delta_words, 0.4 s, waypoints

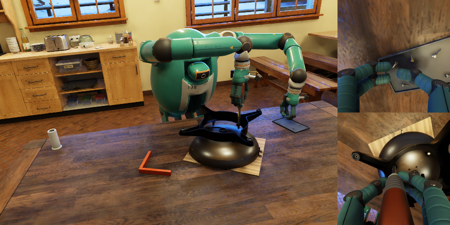R 272 403 952, 0 100 -1, -69 0 -73, 18, tips 0 -19 146, 12 16 146, -12 17 146. L 577 597 1156, -8 99 10, 0 10 -99, 9, tips 0 14 129, 12 -12 131, -12 -12 131. Base. Camera 614, -3 41 91, 100 8 0

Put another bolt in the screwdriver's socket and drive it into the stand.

R down 6 tipaway 0 close 15t500519492i500488495m500484494 L left 1 down 9 near 1 open 1t500500500i500499500m500500500 B500500500
